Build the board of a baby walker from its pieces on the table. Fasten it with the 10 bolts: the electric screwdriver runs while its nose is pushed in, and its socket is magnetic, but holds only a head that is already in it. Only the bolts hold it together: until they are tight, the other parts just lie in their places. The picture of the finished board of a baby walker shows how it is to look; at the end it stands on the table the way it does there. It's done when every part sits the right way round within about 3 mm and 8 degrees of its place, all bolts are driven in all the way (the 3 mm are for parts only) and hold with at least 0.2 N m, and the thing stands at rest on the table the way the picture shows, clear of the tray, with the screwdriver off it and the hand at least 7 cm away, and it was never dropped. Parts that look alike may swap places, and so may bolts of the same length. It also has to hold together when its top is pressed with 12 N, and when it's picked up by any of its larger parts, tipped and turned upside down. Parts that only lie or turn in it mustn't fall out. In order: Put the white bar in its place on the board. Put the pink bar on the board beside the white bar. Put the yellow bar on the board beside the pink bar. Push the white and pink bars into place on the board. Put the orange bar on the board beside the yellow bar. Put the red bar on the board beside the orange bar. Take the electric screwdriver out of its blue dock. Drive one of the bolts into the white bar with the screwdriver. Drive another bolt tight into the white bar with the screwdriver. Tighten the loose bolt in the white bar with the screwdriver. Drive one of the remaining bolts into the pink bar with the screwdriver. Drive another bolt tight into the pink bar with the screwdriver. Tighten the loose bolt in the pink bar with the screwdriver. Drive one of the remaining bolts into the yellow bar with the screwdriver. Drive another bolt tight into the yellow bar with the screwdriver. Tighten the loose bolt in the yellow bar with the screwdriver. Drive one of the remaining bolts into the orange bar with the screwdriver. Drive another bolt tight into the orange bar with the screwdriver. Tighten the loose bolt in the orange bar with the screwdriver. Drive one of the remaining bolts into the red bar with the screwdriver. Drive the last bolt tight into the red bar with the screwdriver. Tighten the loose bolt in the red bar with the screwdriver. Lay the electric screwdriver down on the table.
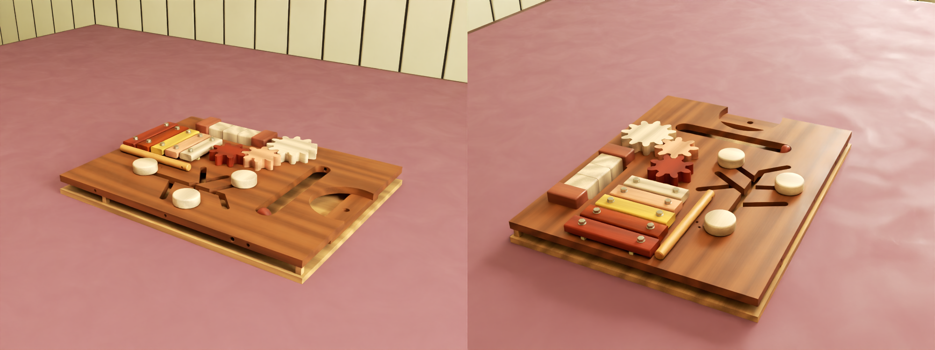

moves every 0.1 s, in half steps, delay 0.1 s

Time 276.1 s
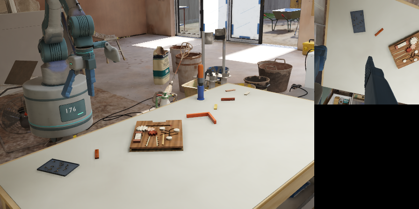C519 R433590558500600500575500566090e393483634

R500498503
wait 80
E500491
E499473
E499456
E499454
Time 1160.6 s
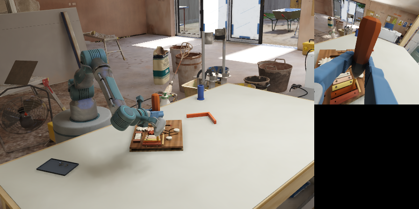C519 R499629603556527578581500442033e426571630

R499496506
R497496507
R496498505
R495498503
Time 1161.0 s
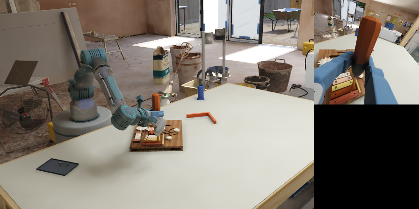C519 R499629604556528578581499441033e426570631

R496496501
R497498500
hold
R500498500
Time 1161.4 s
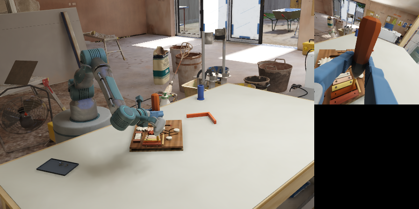C519 R499629603557527578581499441033e425570630

R501498502
R502496503
hold
R501496504
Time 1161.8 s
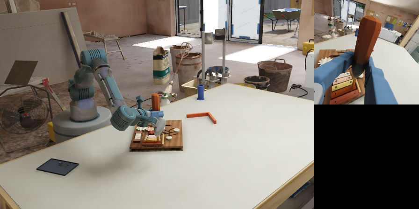C519 R499629603556527578581500441033e426571630

R499498506
R496498505
R497496502
hold
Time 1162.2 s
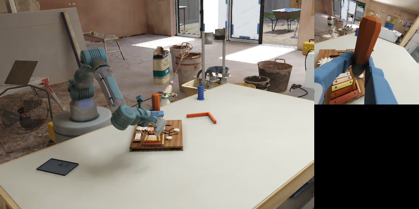C519 R499629604556528578581499441033e426570631

hold
hold
hold
hold
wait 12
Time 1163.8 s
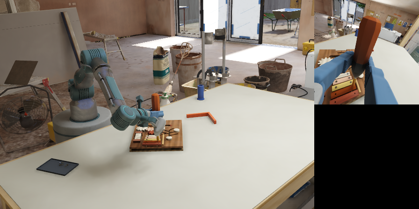C519 R499629603556527578581499441033e426570631

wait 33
R500498503
R500500503
R500502503
R500504503
hold
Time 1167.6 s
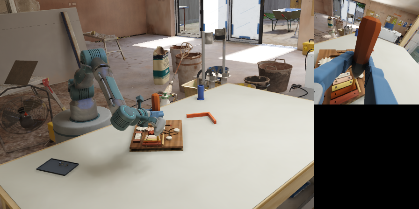C519 R499630603556527578581499441033e426571630

R500502503
hold
R498504504
hold
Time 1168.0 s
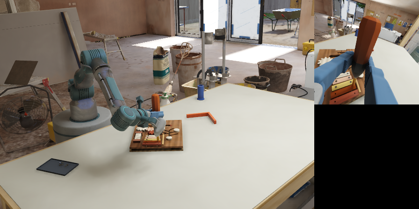C519 R499630603556527578581499441033e426571630

hold
R500502503
hold
R500504503
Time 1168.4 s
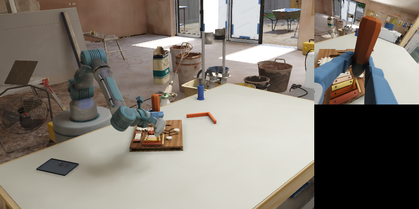C519 R499630603557527578581499441033e426571630

hold
hold
hold
hold
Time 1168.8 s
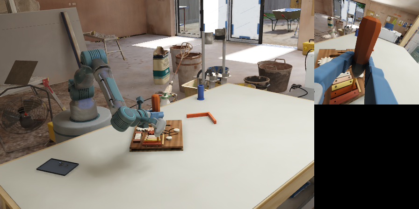C519 R499630603556527578581499441033e426571630

R498504504
hold
hold
hold
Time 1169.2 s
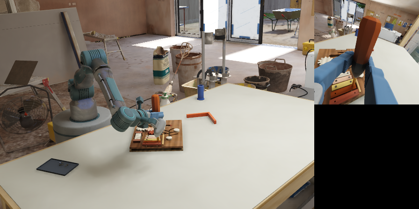C519 R499631603557527578581499441033e426571630

hold
R500504503
hold
hold
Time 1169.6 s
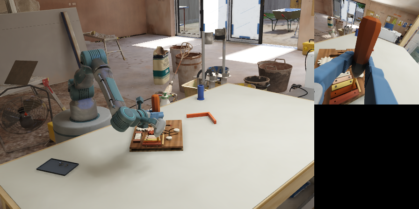C519 R499631603557527578581499441033e426571630

hold
hold
R498504504
hold
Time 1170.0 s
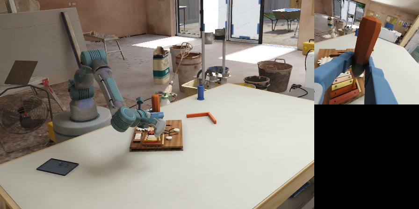C519 R499631603556527578581499441033e426571630

hold
hold
hold
hold
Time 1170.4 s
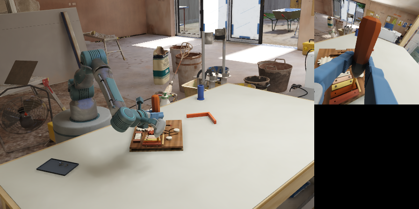C519 R499631603557527578581499441033e426571630

hold
R500500503
R500496503
R498496504
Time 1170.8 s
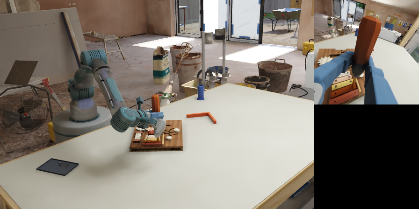C519 R499631603557527578581499441033e426571630

R498496504498498501500
R498496504498496501500
R500494503501496502500
R499494503501496502500
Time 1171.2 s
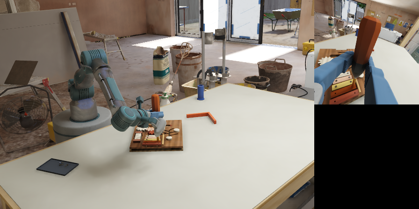C519 R499630604555527579582499443033e426572630

R498492504
R498490504
R498488504
R499490503
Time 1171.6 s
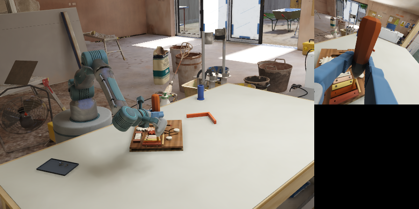C519 R499630604554527580583499444033e426572630

R499492503500498500500
R499492503
hold
hold
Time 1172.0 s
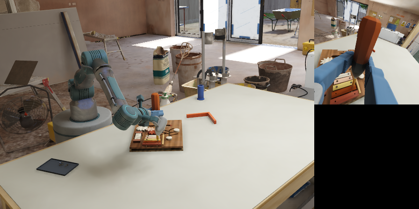C519 R499629604553528580583500445033e427572630

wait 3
R499492503
R499488503
R499484503
R499486503
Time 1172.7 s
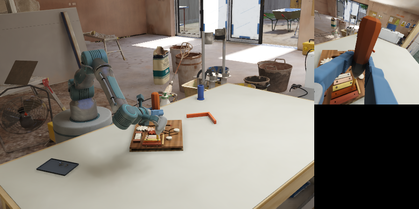C519 R499628604553528580583499445033e426571630

R501488502
R501490502
hold
hold
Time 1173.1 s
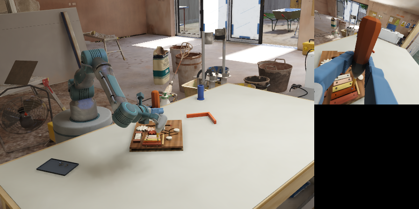C519 R499626604553528580583499445033e426571631

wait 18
R494492502500502500500
R484482498500504500500
R468476492500506500500
R442484482498512501500
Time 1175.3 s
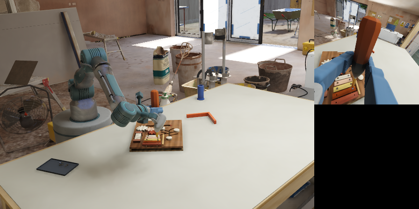C519 R498625603554527579583499444033e425569631

R419494474499516503500
R405496468501518502500
R403496468500518500500
R403496467498518501500
